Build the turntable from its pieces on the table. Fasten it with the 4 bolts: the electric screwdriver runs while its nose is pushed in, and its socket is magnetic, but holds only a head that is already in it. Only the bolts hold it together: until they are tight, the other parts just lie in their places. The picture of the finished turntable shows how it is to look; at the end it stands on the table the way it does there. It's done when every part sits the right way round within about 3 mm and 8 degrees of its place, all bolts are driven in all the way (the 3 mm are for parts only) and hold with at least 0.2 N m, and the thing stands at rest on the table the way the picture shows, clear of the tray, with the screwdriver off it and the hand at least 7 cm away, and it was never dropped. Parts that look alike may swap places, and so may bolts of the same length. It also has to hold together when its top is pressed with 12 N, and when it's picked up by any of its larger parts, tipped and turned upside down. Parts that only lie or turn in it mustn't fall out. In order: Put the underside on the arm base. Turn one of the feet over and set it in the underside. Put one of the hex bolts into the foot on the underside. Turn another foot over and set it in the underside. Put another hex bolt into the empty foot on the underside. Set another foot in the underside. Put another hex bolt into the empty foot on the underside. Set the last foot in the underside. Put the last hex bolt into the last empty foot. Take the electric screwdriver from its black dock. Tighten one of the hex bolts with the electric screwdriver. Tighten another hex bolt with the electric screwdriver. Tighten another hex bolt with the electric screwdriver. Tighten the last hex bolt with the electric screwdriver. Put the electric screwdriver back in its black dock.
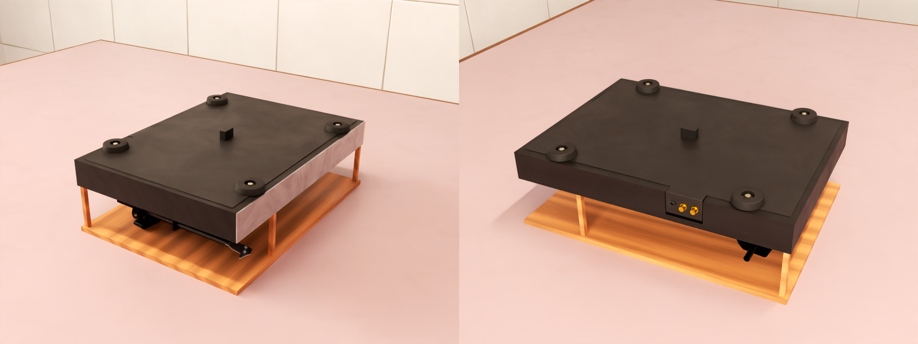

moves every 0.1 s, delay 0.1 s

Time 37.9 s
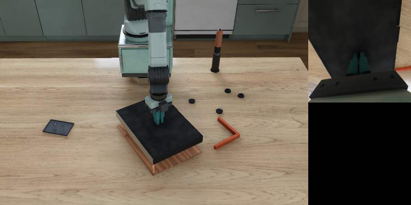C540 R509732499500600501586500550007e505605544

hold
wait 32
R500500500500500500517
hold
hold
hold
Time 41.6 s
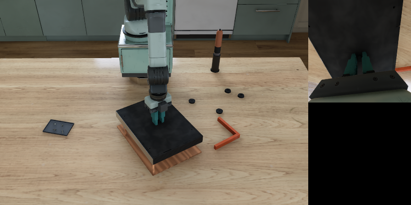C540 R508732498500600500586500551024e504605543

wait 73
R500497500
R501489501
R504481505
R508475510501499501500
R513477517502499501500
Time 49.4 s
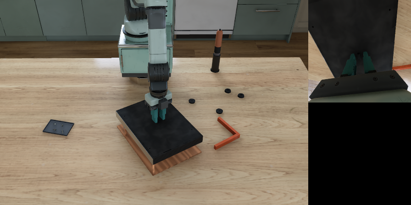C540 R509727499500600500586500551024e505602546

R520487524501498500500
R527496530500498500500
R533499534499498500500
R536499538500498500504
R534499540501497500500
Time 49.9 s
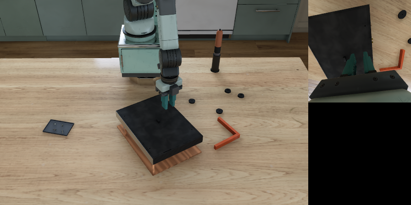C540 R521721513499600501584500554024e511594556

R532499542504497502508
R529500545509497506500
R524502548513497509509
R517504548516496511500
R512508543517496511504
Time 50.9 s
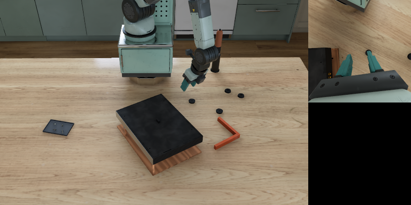C540 R543730553475591532579500562045e537603563

R507530510502499501500
R506529508502499501500
R505526508502499501500
R505520506
R503513504
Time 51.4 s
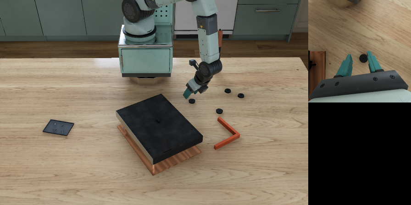C540 R546746559471589536578500563045e546616559

R502506502500500500500
hold
hold
hold
hold
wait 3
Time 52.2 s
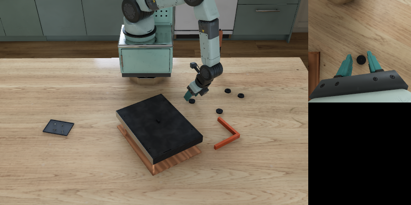C540 R547749560471589536577500563045e547619558

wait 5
R500501500501500502500
R501502500504500504500
R501503499507500505500
R501503499508500506500
R501503499508500506500
R501503499507500506500
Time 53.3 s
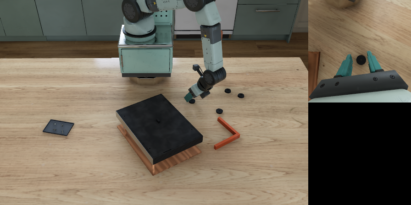C540 R547750560465583543577500563045e549625556

R501504500507500506500
R501504500506500505500
R501504500505500504500
R500504499504500503500
R500504500503500503500
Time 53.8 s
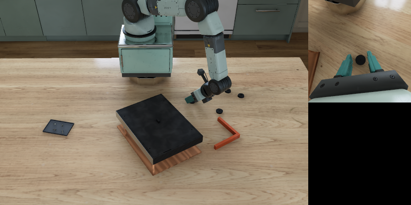C540 R548752560457573553577500563045e551634554

hold
R500502500
hold
R500502500
hold
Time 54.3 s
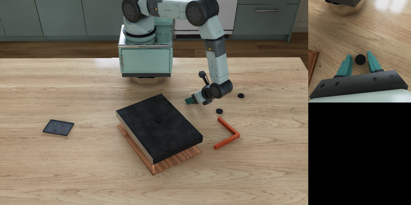C540 R548753560455571555577500563045e551637553

R500500500
hold
hold
hold
hold
R500500500500500500484
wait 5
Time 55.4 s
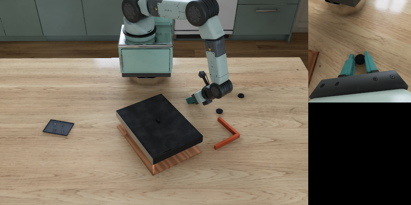C540 R548753560455571554577500563031e551637553

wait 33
R500499500
R500491499
R500482496499500499500
R503475489498500498500
R508473481497501497500
R514481473495501497500
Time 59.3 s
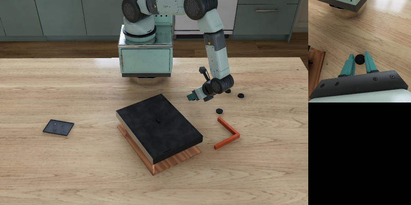C540 R549745556457573553578500563031e550631554

R519490467494501496500
R523497462493502495500
R525500458493502494500
R528500456492502494500
R528500456492501494500
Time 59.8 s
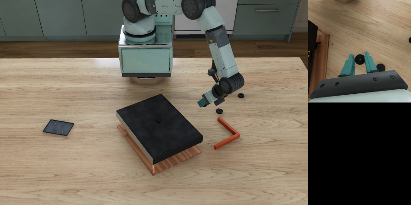C540 R560741537465582545579500561031e547630552

R527500455492501494500
R524501455492502494500
R520501454490502493500
R515501453488502492500
R509499451486503490500
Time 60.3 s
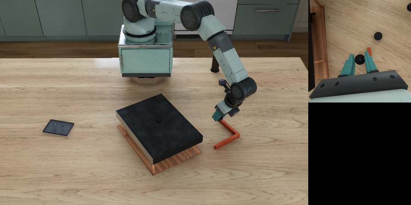C540 R573741513476592532581501558031e546640547

R502499449485503489500
R498502450484503489500
R495506453484503490500
R496514463487503492500
R499520474491502494500
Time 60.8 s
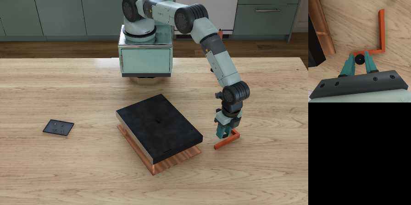C540 R573742487495600507584500554031e540640542

R501520484495501496500
R502514491497500498500
R502507496
hold
hold
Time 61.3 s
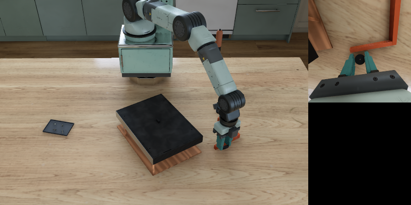C540 R574750481500600500585500552031e539647540

R500500500
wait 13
R500500501
R498500505
R496500508
R495501511
R495501511
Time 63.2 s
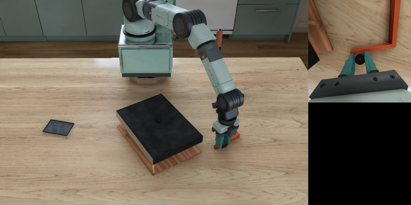C540 R573750483500600500585500552031e539644540

R495500512500500500497
R494501512
R494500512
R493499513
R493496512
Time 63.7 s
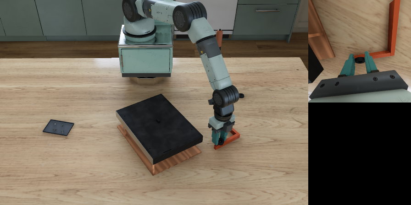C540 R570750489500600499585500553031e539638542

R492491510
R492481507
R491472503500499500500e495474508
R488462500
R485457498501498500500
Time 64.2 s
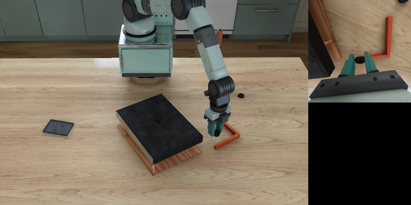C540 R566740493500600499585500553031e537627545

R483457496501498500500
R481463495500497501500
R473474493500496501500
R468486491500495500500
R466498490501494500500
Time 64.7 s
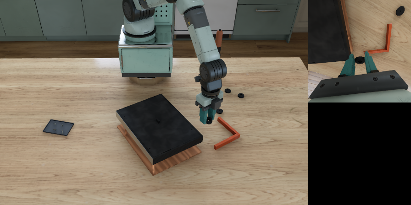C540 R554722490500600500582500558031e528612548

R470506490500495500500
R479512493500497500500
R489511496
R496507498
hold
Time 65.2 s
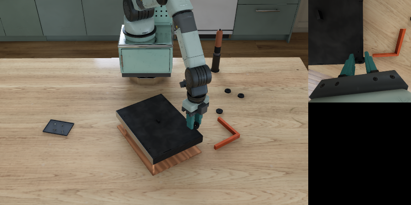C540 R543725486500600500578500563031e520613544

hold
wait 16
R499501501
R498503502500499500500
R497504503
R497505503
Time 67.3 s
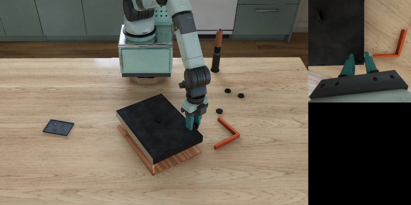C540 R542726487500600500577500563031e520613543

R497504503
R498504503
R498505502
R498506502
R499505501
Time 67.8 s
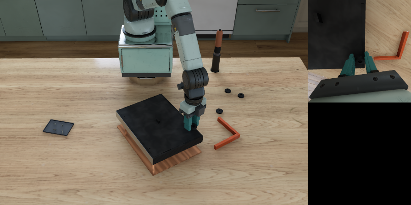C540 R541729488500600500577500563031e520613543

R500505500
R500505500
R500503500
R500502500
hold
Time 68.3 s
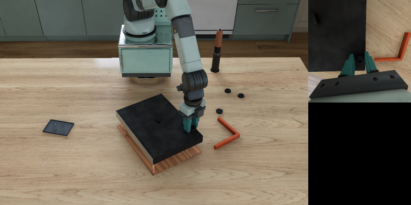C540 R541731488500600500577500563031e520614542

R500502500
R500502500
hold
R501502499
R501502499500500500509
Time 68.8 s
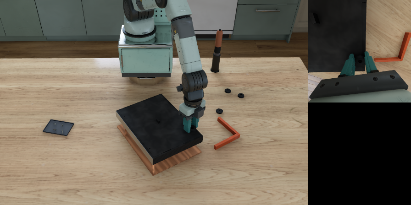C540 R540732489500600500577500563031e520615542

R500500500
hold
hold
hold
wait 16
R499493500
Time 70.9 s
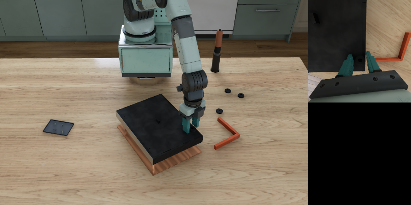C540 R540732489500600500577500563040e520615542

R498484501
R494477501500502500500
R487475502500504500500
R477480504500507500500
R467488505500509500503
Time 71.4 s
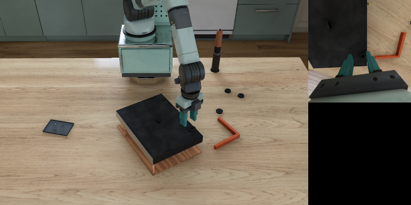C540 R536722489500600499580500560040e517608545

R459496506500511500500
R454499509501513500500
R451500509501514500497
R450499509500514500494
R451500508500514500500
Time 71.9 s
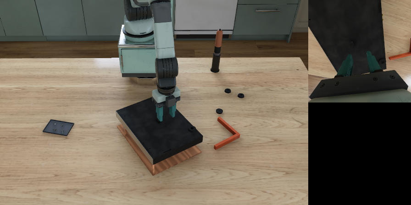C540 R513720493500600500591500541043e507601547

R450501507500514500493
R449502507500514501500
R450501508500514501500
R451501508500514500500
R450503509500514500500
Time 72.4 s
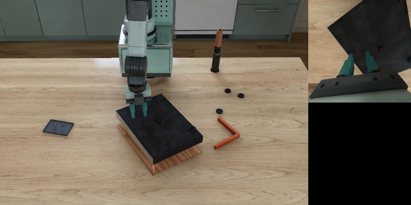C540 R487720497500600500599500516036e494598548

R449503509500514500500
R449502509500514500503
R450502509500514500500
R451503510500514500497
R451502509500514500500
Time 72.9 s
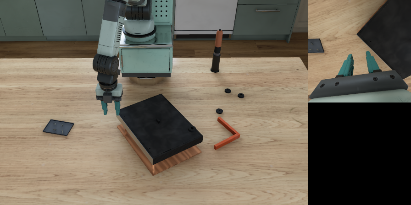C540 R460722502500600499599500490039e480598548

R450500508501514500493
R450499507501514500500e480507499
R447499506500515501500
R449499506499514501500
R450499508500514500500
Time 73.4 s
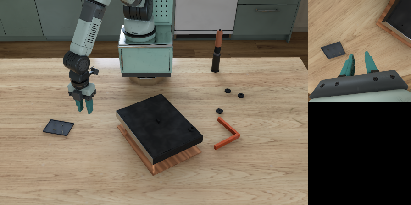C540 R433722506500600500593500464032e467601548

R451502508500514500500
R452507509500514500503
R454515509500513500500
R457523508500512500495
R466527507500509500500
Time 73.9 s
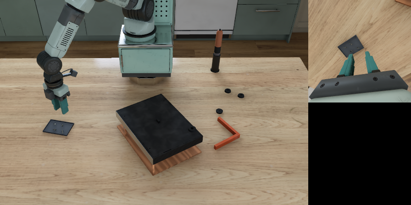C540 R407726510500600500581500442035e453608547

R475529506500507501500
R484525503500504501500
R490518500500503500500
R495510499
R498504500
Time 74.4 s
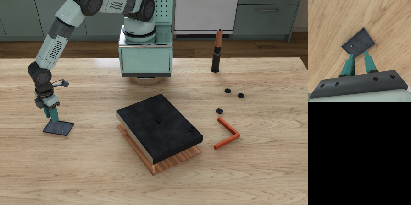C540 R397738512501600500575500434030e443621545

hold
hold
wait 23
R500500500499500501503
R501501499498496502500
R503503497497490503494
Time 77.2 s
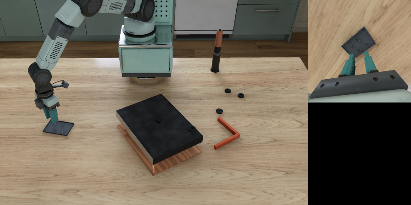C540 R396739512499600499575500434033e442621545

R506505496494483504500
R508506496491477505486
R509507495489474505500
R510507493487472505495
R510508493487472504500
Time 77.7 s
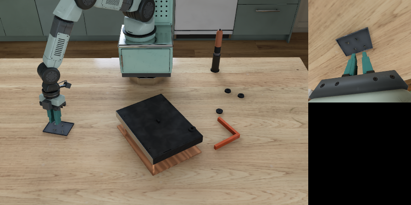C540 R400742509495598483594500467014e438617551

R510507493487472502500
R509509494487473501500
R508510494488476500500
R506509495491483499500
R503507497494489499503
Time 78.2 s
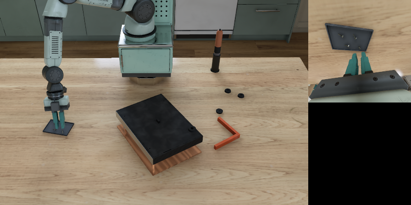C540 R405747506505592461599500513014e418622569

R501504499497494499500
hold
hold
R501501500500501500503
R501501500500501500503
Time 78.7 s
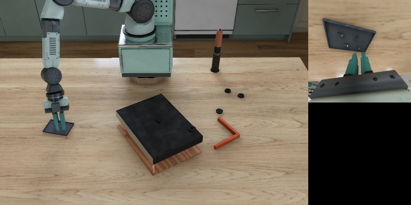C540 R405748505509590458598500521014e412627574

R500500501500500500495
hold
R500500500
hold
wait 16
R500501501495500499500
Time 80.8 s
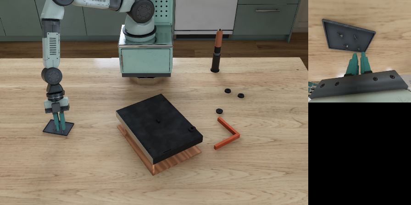C540 R405748505508590458598500520012e412627574

R500501501489499498500
R499501502486499497500
R499500501485499497500
R500501502485499496500
R500500501485499496500
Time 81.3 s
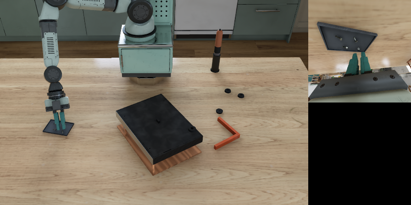C540 R405749506513579441598500522012e402637591

R500500501485499497500
R499501503485500497500
R499502502487500497500
R499504501490500498500
R499505501493500499500
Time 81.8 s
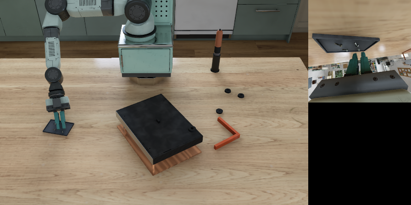C540 R405749507518562423597500523012e396660615

R499505501495500499500
R500504500496500499500
R501503500
R501502500
hold
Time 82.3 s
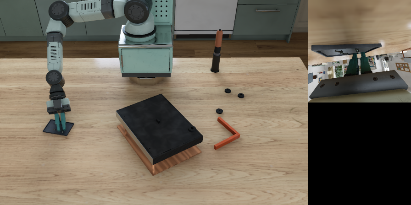C540 R405751507518556419597500522012e396671621

R500501500
R500501500
R500501500
R500501500
R500501500
R500501500
R500502500500500500488
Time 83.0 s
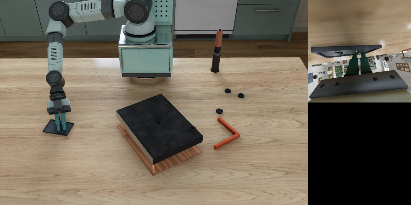C540 R405752507518556419597500522012e397672621

R500500500
hold
hold
hold
hold
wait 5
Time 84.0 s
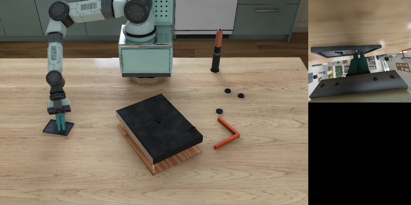C540 R405752507518556419597500522006e397672621

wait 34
R501494500
R503486499
R507477498502499500500
R513470496503497501500
R517462496503496501500
R522455497504496501500
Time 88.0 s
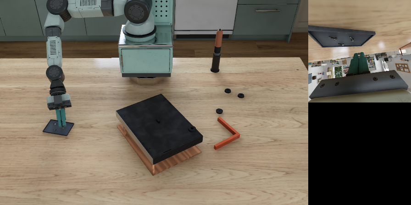C540 R408743506519558421597501524006e396661619

R529455496506495501500
R535461494507494502500
R542472492508493502500
R547484492509492503500
R551493491509491504500
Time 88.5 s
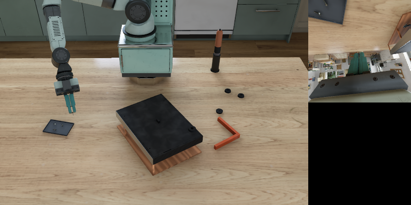C540 R424722504524567430594500533006e401630607

R552498491510491504500
R552500492510491504500
R553499493510491505500
R552500493509492505500
R552501492509491506500
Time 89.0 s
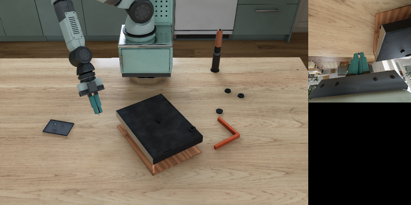C540 R452720499529580447588500548006e418611580

R550502491509491506500
R550500489509491506500
R549499490509492506500
R550500491508492506500
R550501492508491507500
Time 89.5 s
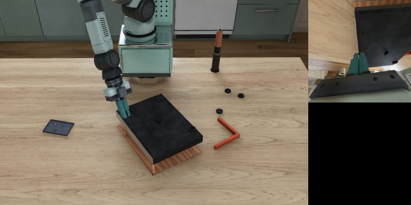C540 R480721495527590466579500562006e449600557

R552500493508491507500e572494479
R553500493508491508500
R552500493507491508500
R552500494507492508500
R554499495507492508500
